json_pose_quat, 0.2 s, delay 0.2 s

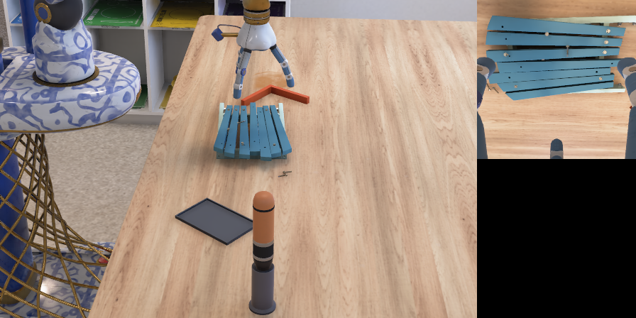R 523 -19 156, 0 0 -100, 47 88 0, 142, tips 0 -81 147, 70 41 147, -71 41 147. Base. Camera 615 -1759 903, -7 87 -48, 100 8 0
{"arm": {"position": [0.523, -0.019, 0.156], "rotation": [0.001, -0.240, -0.971, 0.002], "gripper": 0.142, "thumb": [0.000, -0.081, 0.147], "index": [0.070, 0.041, 0.147], "middle": [-0.071, 0.041, 0.147]}, "base": [0.000, 0.000, 0.000]}

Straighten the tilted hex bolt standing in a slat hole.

{"arm": {"position": [0.519, -0.037, 0.143], "rotation": [0.002, -0.379, -0.925, 0.001], "gripper": 0.126, "thumb": [0.000, -0.072, 0.147], "index": [0.062, 0.035, 0.147], "middle": [-0.062, 0.035, 0.147]}}
